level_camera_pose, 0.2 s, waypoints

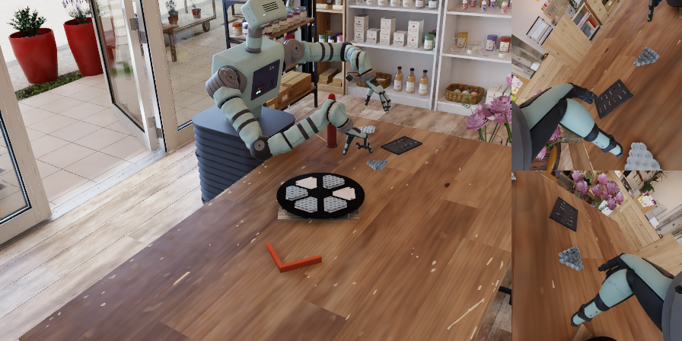R 322 912 1763, -1 100 0, 100 1 3, 60, tips 12 -10 103, 13 89 104, 5 36 63. L 451 860 2070, 0 100 1, -69 0 73, 81, tips 13 11 103, 18 -89 104, 3 -89 105. Base. Camera 1007, -3 48 88, 100 7 0
R581728691499600500600501503060t500500500i500500500m500500500 L613715768500600501431500573081t500500500i500500500m500500500 B500500500

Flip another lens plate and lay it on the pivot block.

R599737702500600500598500518060i501501500m500500501 L613715768501600501431500572081t500499500 B501501499
